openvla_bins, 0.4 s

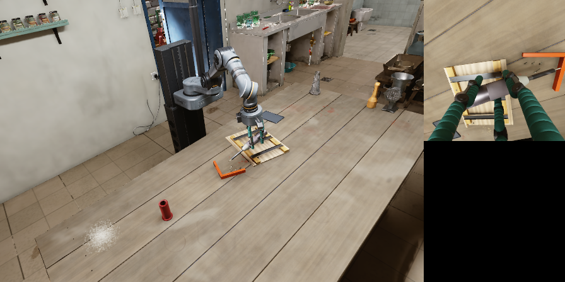R 218 6 1269, 20 76 62, -49 62 -61, 52. Base. Camera 1657, -10 -81 -58

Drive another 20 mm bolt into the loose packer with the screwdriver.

127 82 121 172 163 65 25 128 128 128
